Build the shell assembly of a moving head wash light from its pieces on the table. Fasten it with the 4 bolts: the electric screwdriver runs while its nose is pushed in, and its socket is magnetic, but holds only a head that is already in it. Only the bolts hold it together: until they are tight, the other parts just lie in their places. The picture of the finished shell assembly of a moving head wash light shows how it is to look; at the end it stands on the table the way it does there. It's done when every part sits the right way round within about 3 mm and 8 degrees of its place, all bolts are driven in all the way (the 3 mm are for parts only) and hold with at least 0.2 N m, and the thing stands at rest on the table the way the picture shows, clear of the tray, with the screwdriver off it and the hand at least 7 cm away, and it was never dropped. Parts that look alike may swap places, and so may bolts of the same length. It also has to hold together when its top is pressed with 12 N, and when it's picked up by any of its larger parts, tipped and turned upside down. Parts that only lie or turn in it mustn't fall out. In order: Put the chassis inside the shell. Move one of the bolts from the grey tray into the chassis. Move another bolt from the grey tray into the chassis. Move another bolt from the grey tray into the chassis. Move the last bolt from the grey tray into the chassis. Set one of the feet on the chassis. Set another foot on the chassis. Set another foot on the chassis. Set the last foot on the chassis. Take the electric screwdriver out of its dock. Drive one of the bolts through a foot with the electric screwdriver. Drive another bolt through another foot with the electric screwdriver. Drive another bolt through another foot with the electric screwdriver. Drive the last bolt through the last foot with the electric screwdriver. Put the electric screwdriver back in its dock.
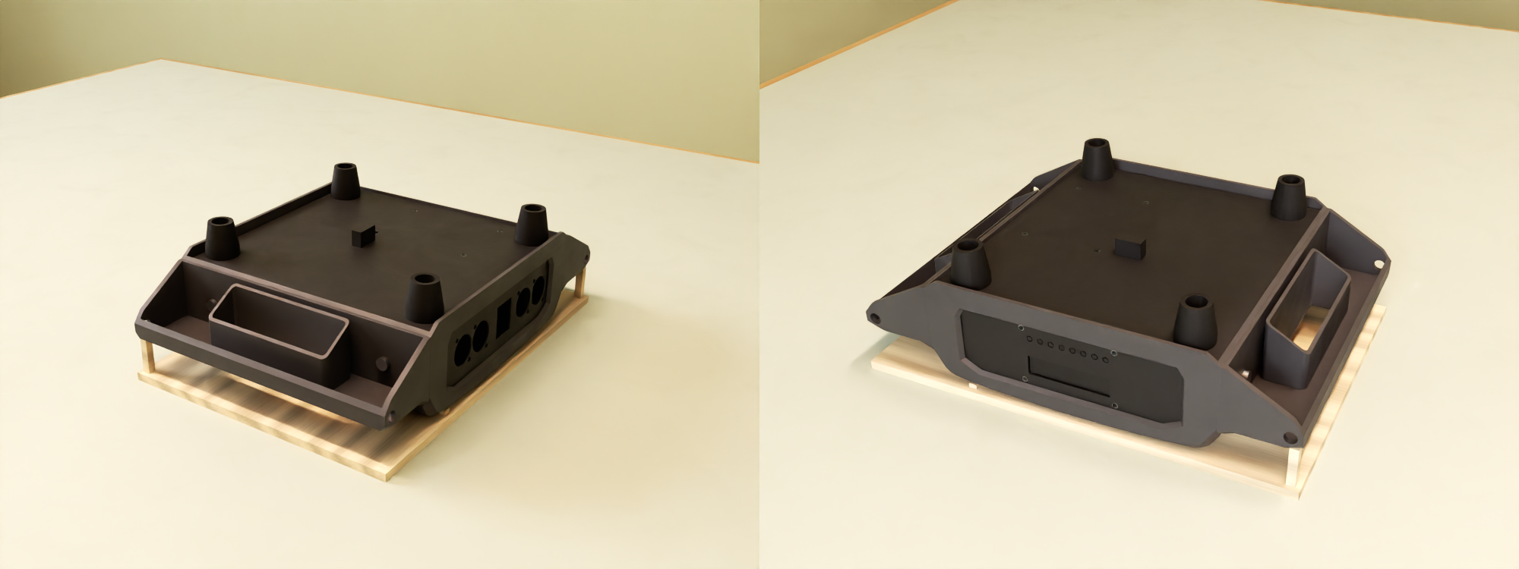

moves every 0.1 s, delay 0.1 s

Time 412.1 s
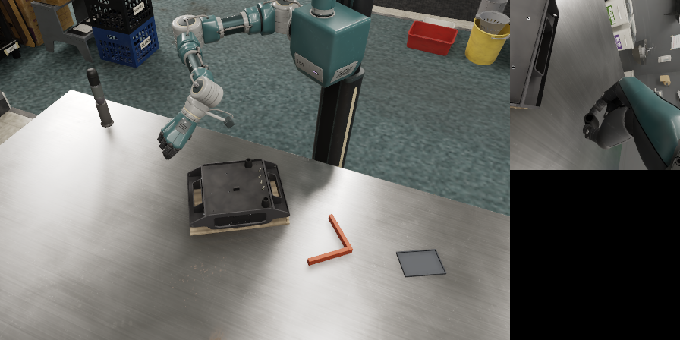C545 R436719485455588517465500406009t515528624i516560626m507544569r490541561l478540555e444672580

R515496477492500482500
R514497477492501483500
R514498479492501483500
R515500480493501482500
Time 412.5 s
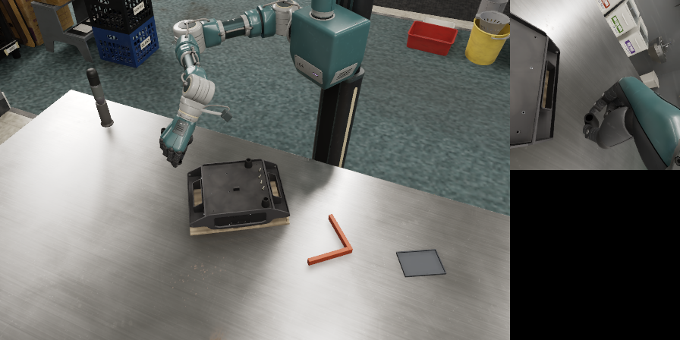C545 R443718475479597507465499407009t515528624i516560626m507544569r490541561l478540555e445674577

R515500479493500482500
R516500478492500482500
R515499478492501482500
R514498479492501482500e506511490
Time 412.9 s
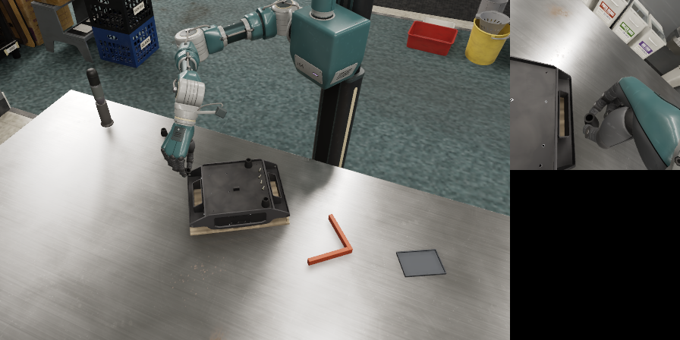C545 R450718466505600497464499407009t515528624i516560626m507544569r490541561l478540555e447679573

R514498479492501482500
R514500479493501482500
R516502478493500482500
R516501478492500483500
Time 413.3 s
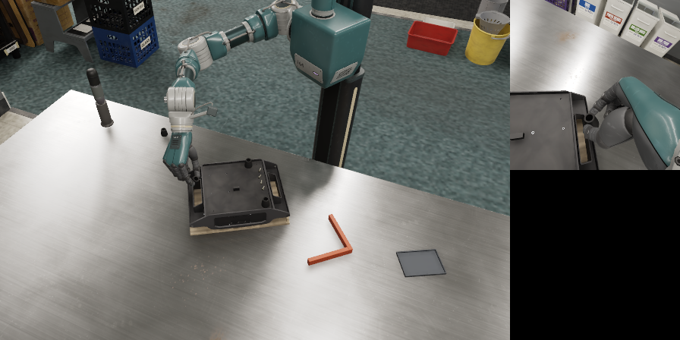C545 R456718457531594487462500407009t515528624i516560626m507544569r490541561l478540555e450684569

R517500478492501483500
R516499478492501482500
R516501478493501482500
R514506480493501484500
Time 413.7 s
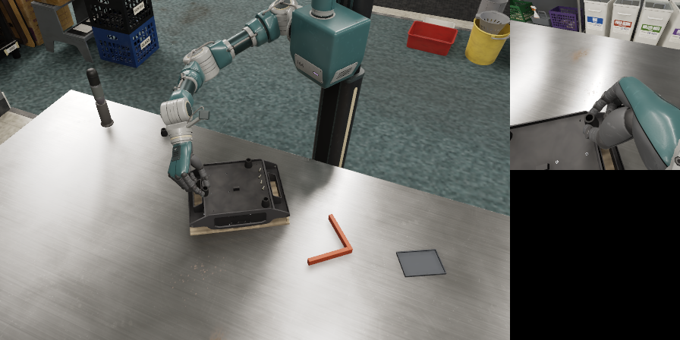C545 R464718447554581478462500408009t515528624i516560626m507544569r490541561l478540555e454691563

R513510483494501486500
R510512489496500490500
R506511495498500495500
R503507499
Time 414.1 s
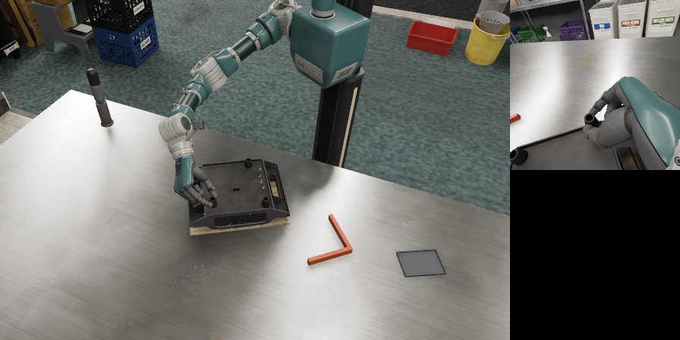C545 R469721441568568472462501408009t515528624i516560626m507544569r490541561l478540555e461698558

R502503500
hold
Rt501505499
hold
hold
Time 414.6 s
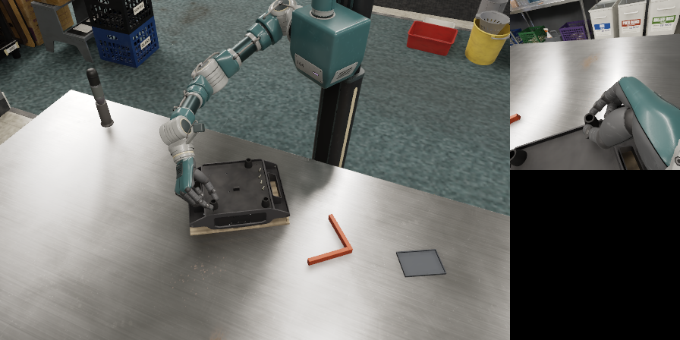C545 R469723440568568472461501408009t515528624i516560626m507544569r490541561l478540555e461699558

hold
Rt500505499
hold
hold
hold
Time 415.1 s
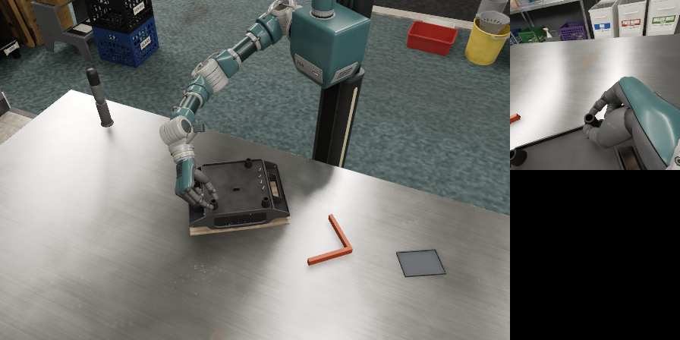C545 R469723441568568472461501408009t516528624i516560626m507544569r490541561l478540555e461699558

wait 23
R501501501
R501504502
R500507504
R500510504
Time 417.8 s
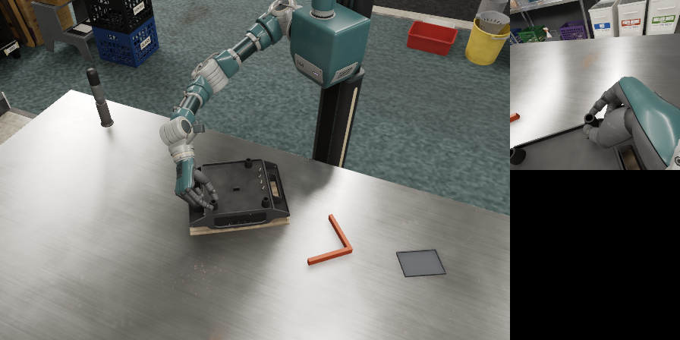C545 R469724441568568472461501408009t515528624i516560626m507544569r490541561l478540555e461699558

R500510503
R500509501e501501500
R501505500
R501502500
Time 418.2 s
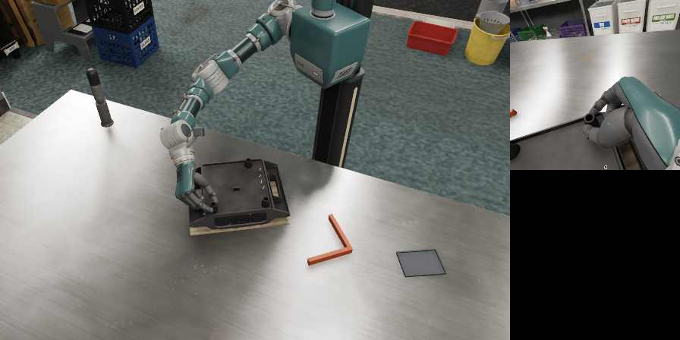C545 R468728442568568472461501408009t515528624i516560626m507544569r490541561l478540555e461701559

hold
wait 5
Rt500503500i500496499
Rt500501500i500499500
Rt500499500i500501500
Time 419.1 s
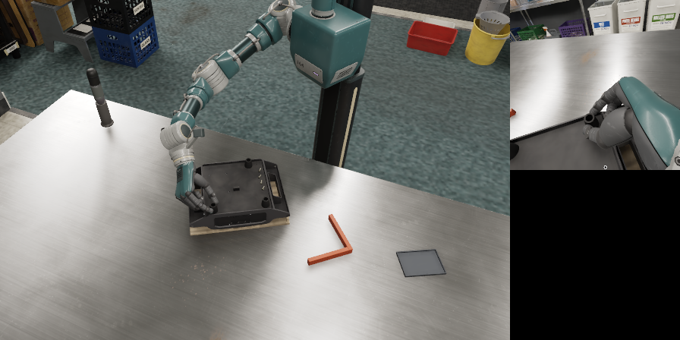C545 R468728442568568472461501408009t515527624i516560626m507544569r490541561l478540555e461701559

Ri500502500
Rt500498500i500502500
Rt500497500i500503500
Rt500494500i499508500m500500501r500500501l500500501
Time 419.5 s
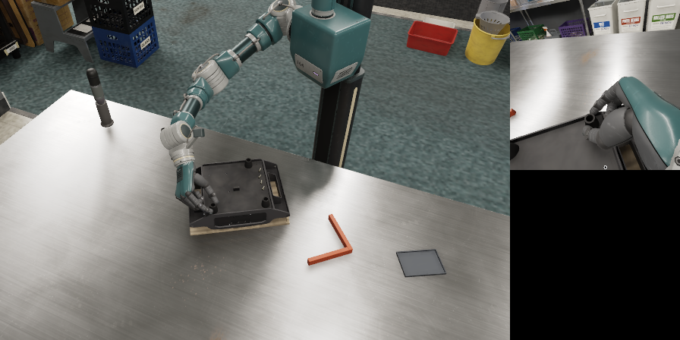C545 R468728442568568472461501408012t515526624i516562626m507544569r490541561l478540555e461701559

Rt500496500i499508499m500500502r500500502l500499502
Rt500499500m500499503l501499503
Rt500503500i500502499m500499503r500500502l501499503
Rm500500502r500500502
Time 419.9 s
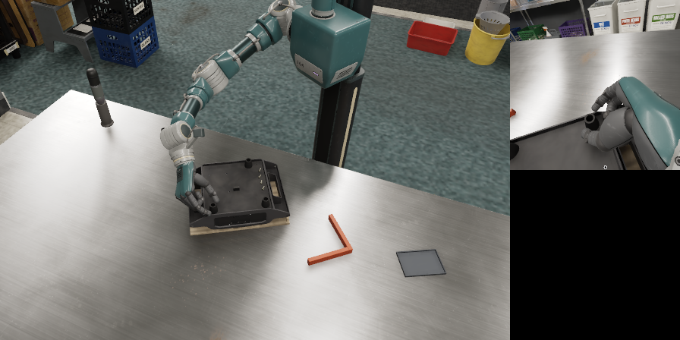C545 R468728442568568472461501408019t515522624i515570625m507543571r490541563l479539557e461701559

Ri500499500m500501502r500500502
Rr500500502l500500501
hold
Rr500499501
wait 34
R501497500
R501493500
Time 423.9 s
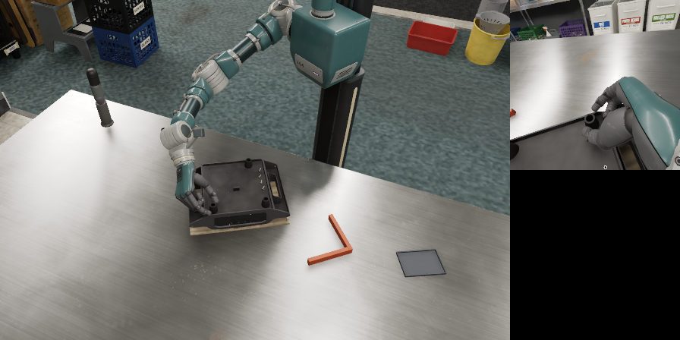C545 R468728442568568472461501408017t515525624i515569625m507544574r490540566l479539559e461701559

R501484501
R501474502
R499470507500499502500
R494474514500498503500
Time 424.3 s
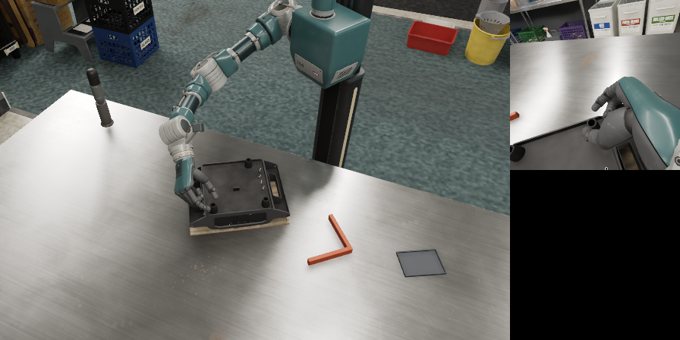C545 R468722442568568472461501408017t515525624i515569625m507544574r490540566l479539559e460699560

R488483524500497505500
R482492534501495507500
R480497541502494509500e483495531
R480498544502494510500
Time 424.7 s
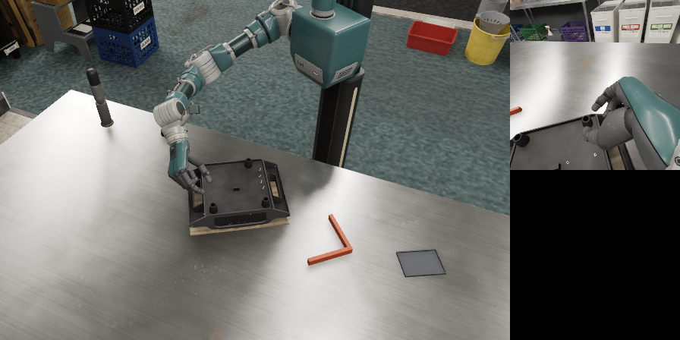C545 R463715451564573475465498406017t515525624i515569625m507544574r490540566l479539559e454696567

R480498545502493511500
R478499544502493511500
R477499544502493510500
R478499545502493510500
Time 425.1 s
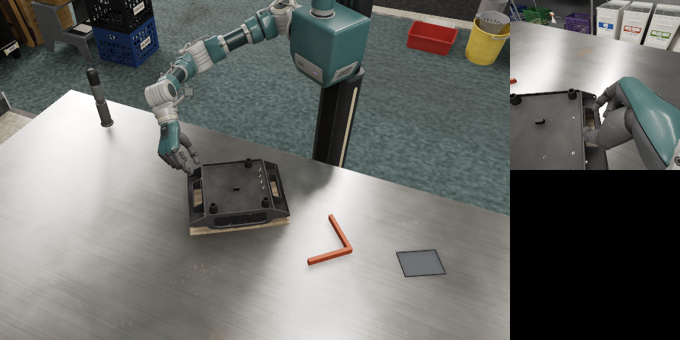C545 R453715470554582482474496404017t515525624i515569625m507544574r490540566l479539559e447694582

R479498546502493510500e491493536
R478498547502494510500
R477497547502494510500
R476498546501493510500
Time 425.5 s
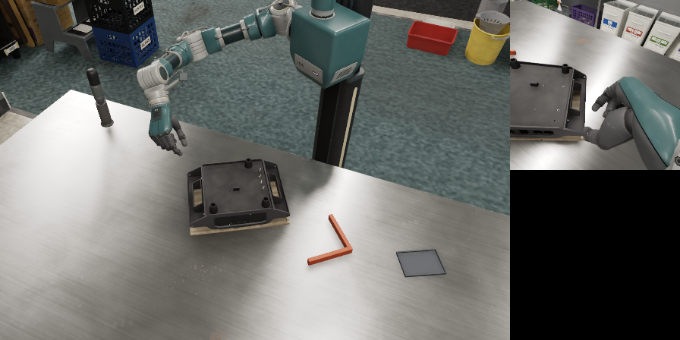C545 R441714492541591489485495401017t515525624i515569625m507544574r490540566l479539559e443691601

R476499545502493510500
R477499546502494510500
R479499547502494511500e502491535
R479499548502493511500
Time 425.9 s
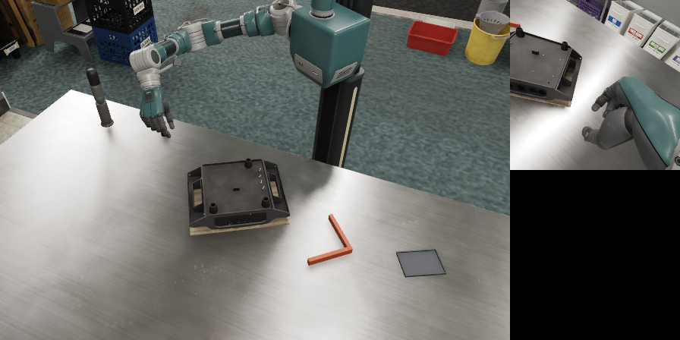C545 R431714509530595493493495400017t515525624i515569625m507544574r490540566l479539559e443690612

R479499547502493510500
R478501546502494510500
R478505545502494510500
R479509542502494510500
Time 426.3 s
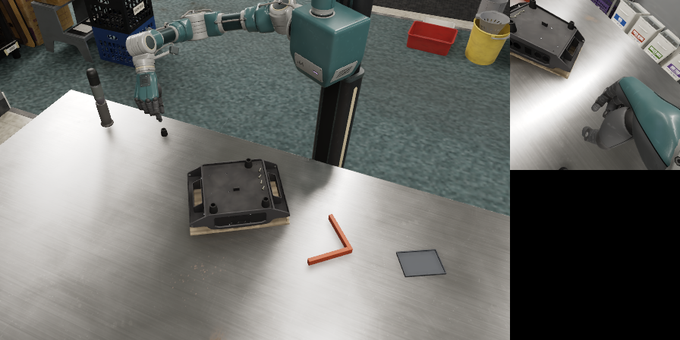C545 R421714529515599497503496400017t515525624i515569625m507544574r490540566l479539559e445687626

R482516535502495508500
R486524527501496506500
R491529518501497504500
R495530511501499503500e505505509
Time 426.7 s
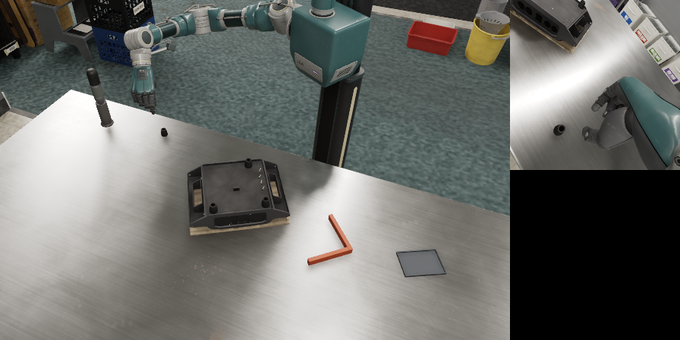C545 R412721544503600499511499401017t515525624i515569625m507544574r490540566l479539559e448687636

R499526505
R501518501500500501500
R502510500
hold
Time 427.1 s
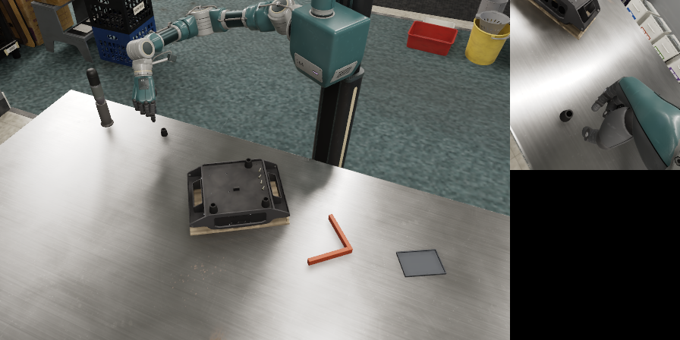C545 R410732547501600500512500401017t515525624i515569625m507544574r490540566l479539559e449689638

hold
hold
R501499499
hold
Rt500499500i500501500m500500501
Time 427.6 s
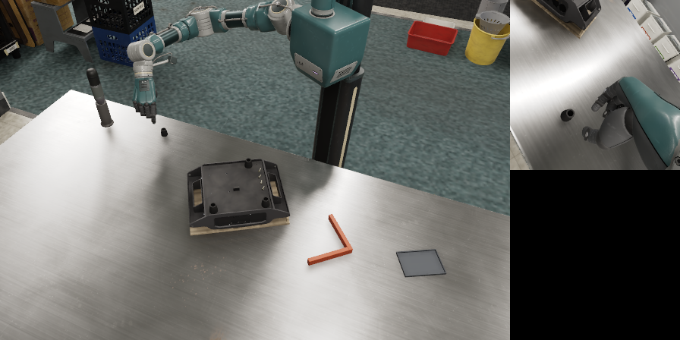C545 R410733547501600500512500401017t515525624i515569625m507544574r490540566l479539559e449690638

Rt500493501i501509502m499500509
Rt500481502i503521502m498508528
Rt500471500i506529499m497534545
Rt500472497i506526497m499556539
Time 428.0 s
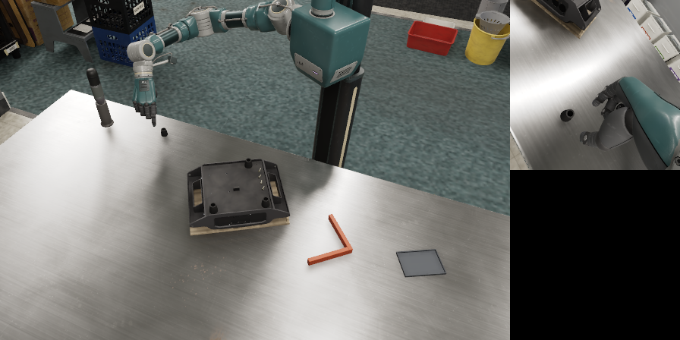C545 R410733547501600500512500401039t515511626i517585628m505547595r490540566l479539559e449690638

Ri505515497m502552520
Rt500491498m503528503
Rm502512500
Rm500504500
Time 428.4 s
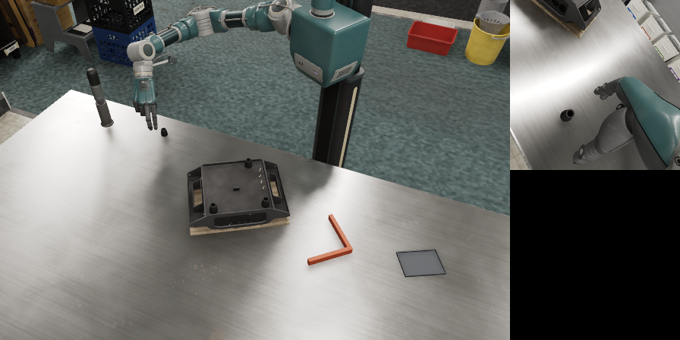C545 R410733547501600500512500401096t515488623i523603625m506603625r490540566l479539559e449690638

hold
Ri501504499
hold
hold
hold
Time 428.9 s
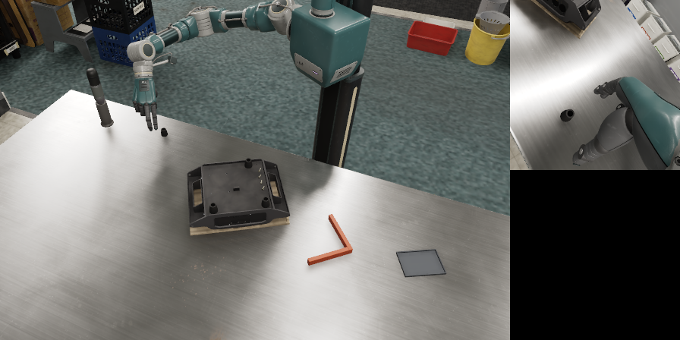C545 R410733547501600500512500401096t515488623i524605625m506606625r490540566l479539559e449690638

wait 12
Rt500505501i500496501m500499500
R503502500t500511501i500491501m500494499
R506505499t500516501i500486501m500488500
R512512498t500513500i500488500m500488500
R518519497t500513500i500489500m500487500
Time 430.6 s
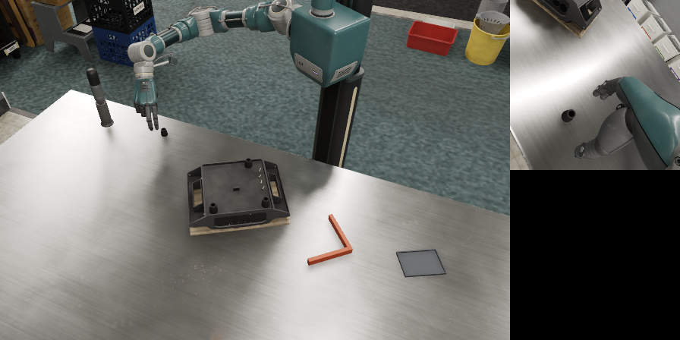C545 R411734547501600500512500401084t515499624i524596626m506599625r490540566l479539559e450690638

R518522497t500513500i500489500m500488500
R513521497t500507500i500488500m500488500
R507518498t500505500i500494500m500488500
R503513498t500503500i500495500m500495500
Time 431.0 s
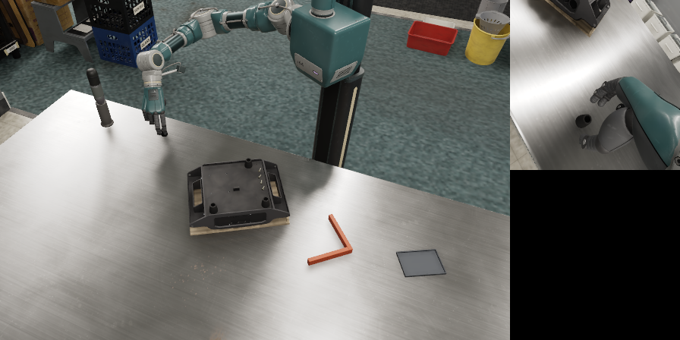C545 R417742546500600500512500401053t515514624i524581626m506583625r490540566l479539559e451693640

R501507499i500497500m500496500
Rt500499500i500499500m500499500
Rt500504500i500497500m500496500r500500499l500500499
Rt500506499i500497499m500496499r500500497l501500497
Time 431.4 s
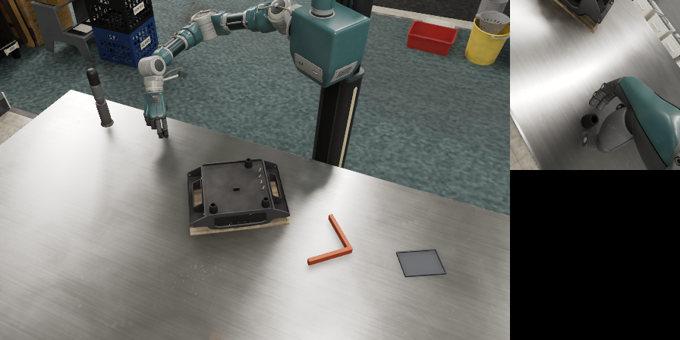C545 R417746546501600500512500401045t515516624i524576626m506576625r490540566l479539559e452694640

Rt500507499i500496499m500496499
Rt500506499i500496499m500496499r500500497l501501497
Ri500497500r500500497l500500498
Rt500503500i500497500m500498500r500500497l500500498
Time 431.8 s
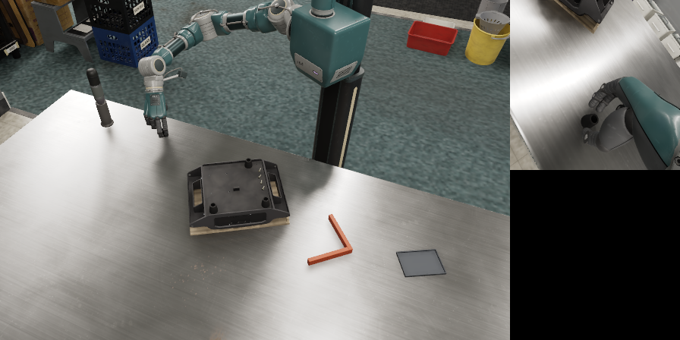C545 R417746546501600500512500401034t515523623i524572625m506571624r490540563l479539556e452694640

Rt500503500m500498500r500500497l500500498
Ri500498500m500497500r500501498l500501498
Rt500503500i500498500r500501498
Ri500497500m500497500l500501499
Rt500503500r500501499l500501499
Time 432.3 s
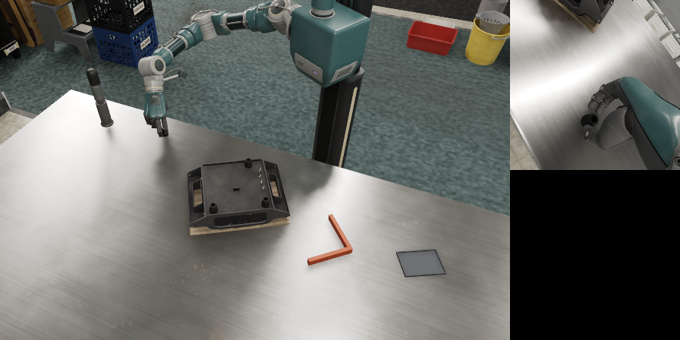C545 R417746546500600500512500401025t516528623i524568625m506567624r490541559l479540553e452694640

Ri500498500m500498500
Rt500503500i500498500m500498500r500501499
Ri500498500m500498500r499501499
Rt500502500i500497500m500498500
Rt500502500m500497500
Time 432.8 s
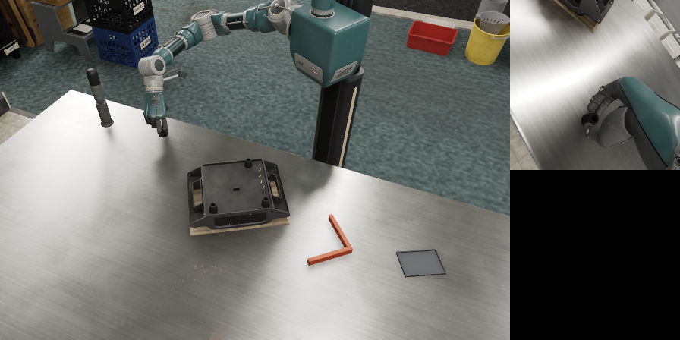C545 R417746546500600500512500401018t516531623i524564625m506564624r490542558l478541552e452694640

Rt500503499i500498500
Ri500498500m500497500
hold
Rt500503500i500498500
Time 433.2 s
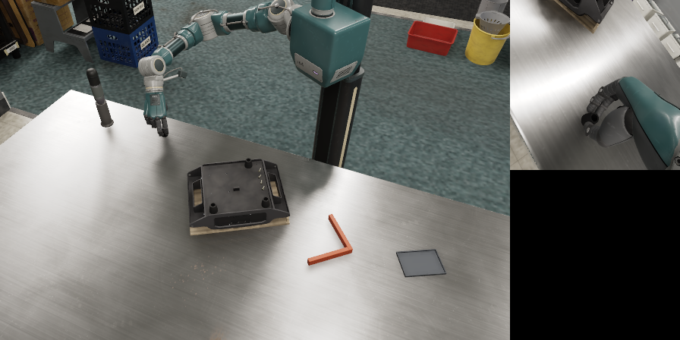C545 R417746546500600500512500401015t516532623i524562625m506562625r490542557l478541552e452694640

Rm500497499
hold
Rt500505499i499498500m500496499
hold
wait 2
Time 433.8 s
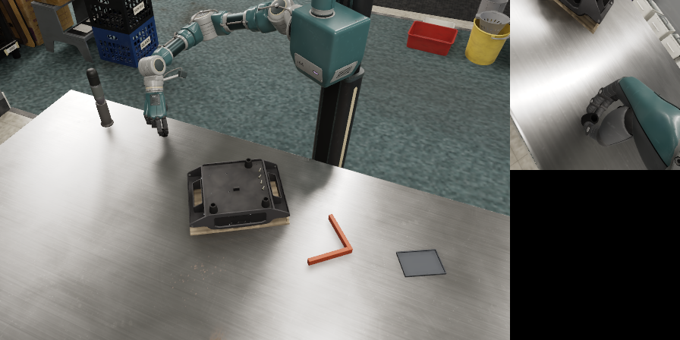C545 R417746546500600500512500401013t516532624i523560625m506561625r490542557l478541552e452694640

Ri500498499
hold
Rt499505499m500496499
hold
R501498500
R501494501
R501487500i500499500
R501479500t500506498i500498500m500495498
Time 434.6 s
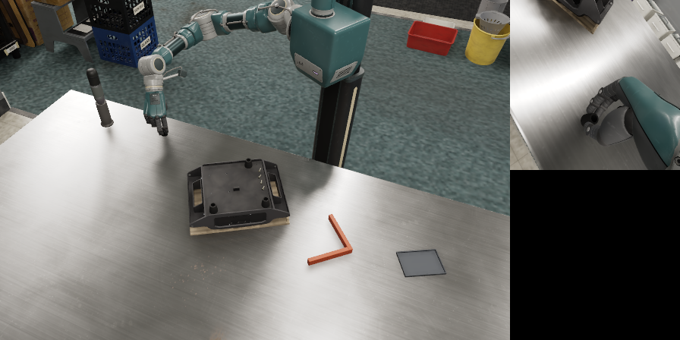C545 R417745546501600500512500401013t515532624i523560625m506561625r490542557l478541552e452694640

R502470497
R504462494
R509457487e492487493
R515458479
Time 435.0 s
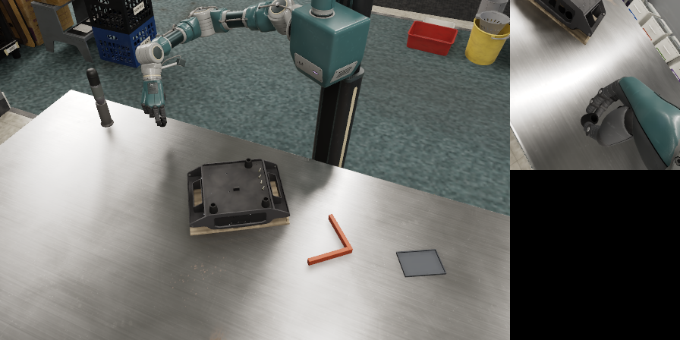C545 R418732544500600500512500401013t516532624i524559625m506561625r490542557l478541552e450691640

R522464471
R527474464
R530483460
R532490458
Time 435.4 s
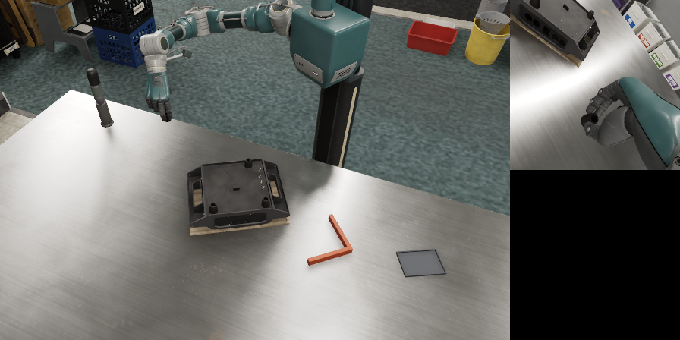C545 R427719532500600500512500401013t516532624i524559625m506561625r490542557l478541552e446687633

R533495458
R533499457e494502465
R533501457t500506499
R532500457
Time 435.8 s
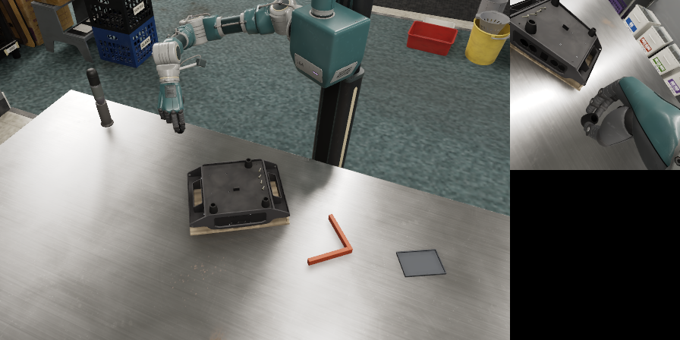C545 R440717514501600500512500401013t516532624i524559625m506561625r490542557l478541552e443689618

R532501458
R532501458
R532501460m500495498
R531501463
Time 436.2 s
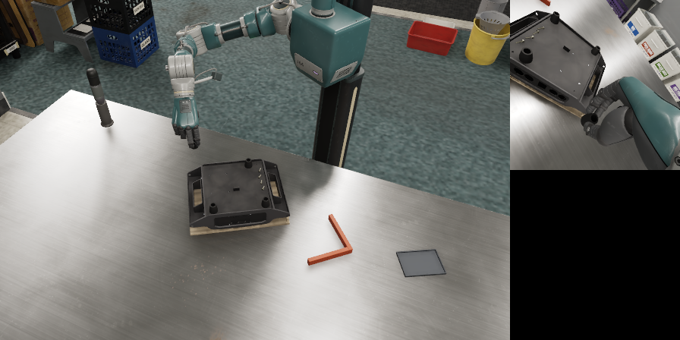C545 R454718496501600500512500401013t516532624i524559625m506561625r490542557l478541552e443690601

R527503469
R520507476
R512510485e503502487
R506511493
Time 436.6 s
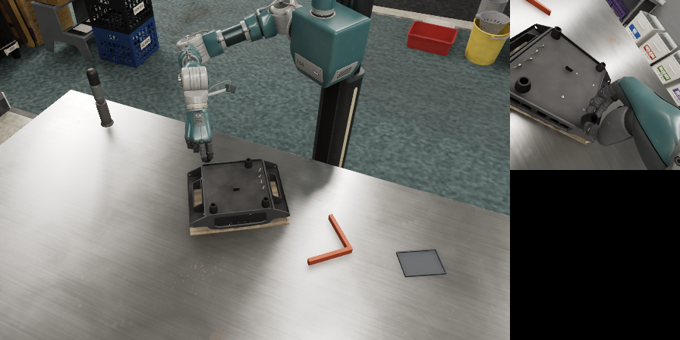C545 R463720485501600500512500401013t516532624i524559625m506561625r490542557l478541552e445692588

R502508498
R501504500
hold
Rt501506498
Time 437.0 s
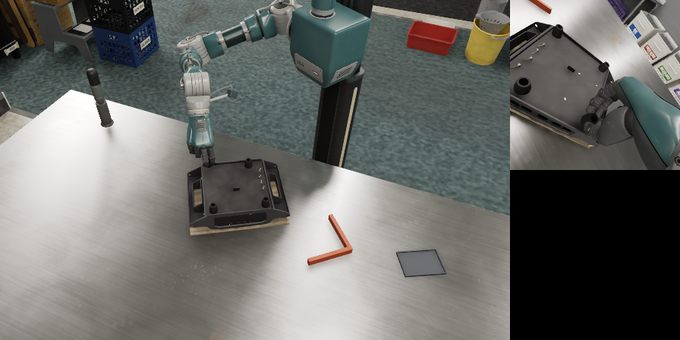C545 R464723484501600500512500401013t516532624i524559625m506561625r490542557l478541552e446692586

hold
hold
hold
Rt499506499m500495498
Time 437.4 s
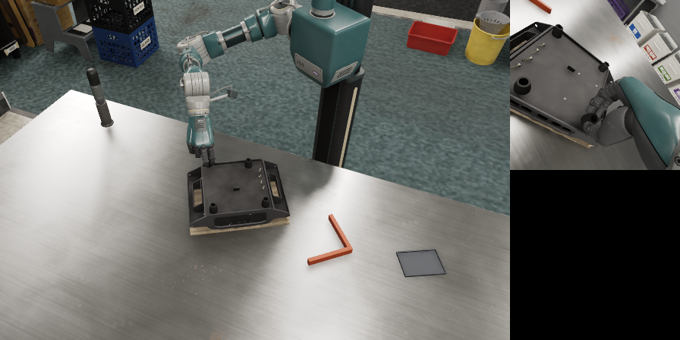C545 R464723484501600500512500401013t517532624i524559625m506561625r490542557l478541552e446692586

hold
Ri500499500
hold
hold
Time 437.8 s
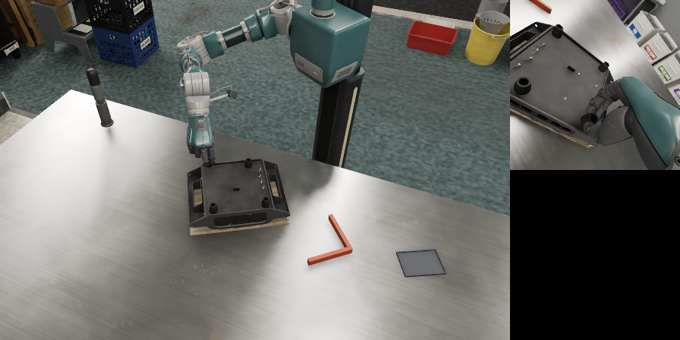C545 R464723484501600500512500401013t516532624i524559625m506561625r490542557l478541552e446692586

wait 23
R502501500
R502504499
R501508498
R501510497
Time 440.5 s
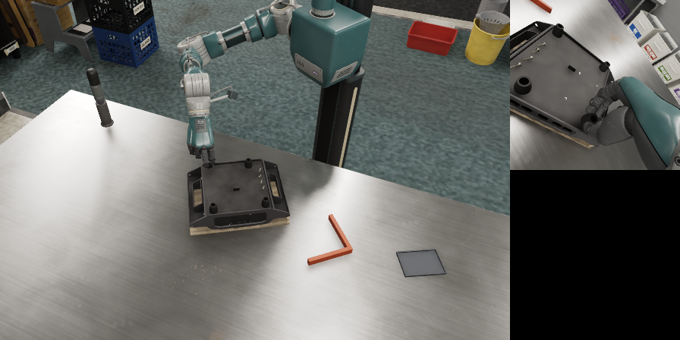C545 R464724484501600500512500401013t516532624i524559625m506561625r490542557l478541552e446693586

R501510497
R502508498
R502505499
R502503500
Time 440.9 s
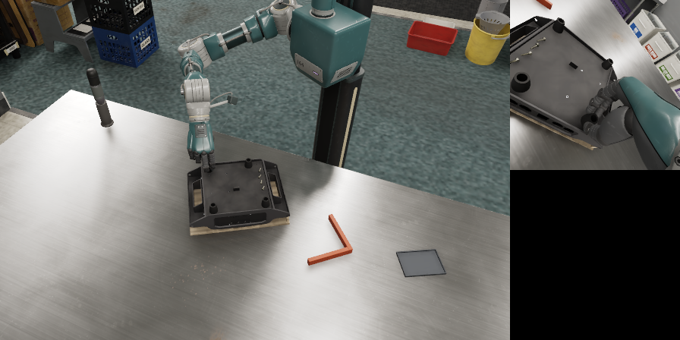C545 R464727483500600500512500401013t516532624i524559625m506561625r490542557l478541552e446695586

hold
Rt500506498i499497499m500496499
hold
hold
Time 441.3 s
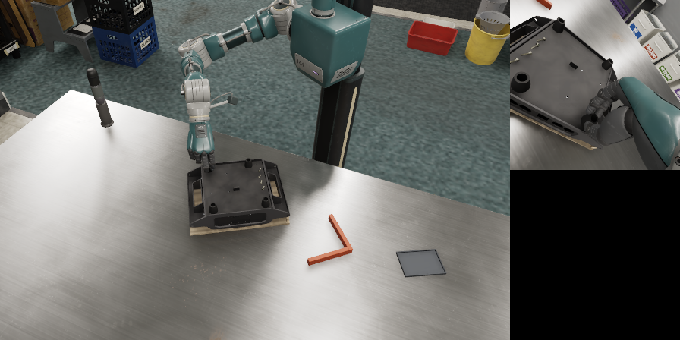C545 R464727482500600499512499401011t516533624i523558625m506560625r489542557l478541552e447695586

Rt500505499i500499500
Rt500502500m500499500
Rt500499500i500501500m500501500
Rt500499500i500502500m500502500
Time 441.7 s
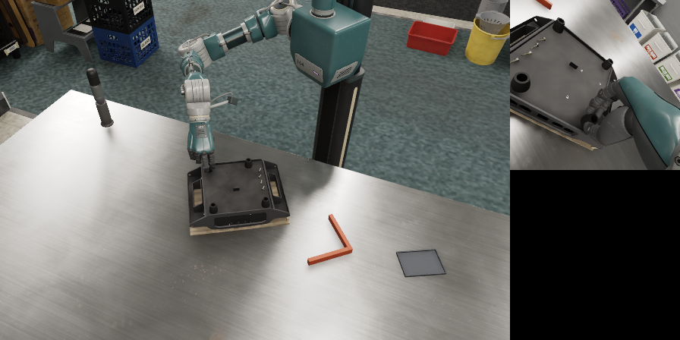C545 R464728482500600499512499401012t516532624i523558625m506560625r489542557l478541552e447695586

Rt500498500i500503500m500502500
Rt500496500i500505500m500504500r500500501l500500501
Rt500494500i500508500m500506500r500499502l500499502
Rt500492500i500511500m500509500r500499505l500499504
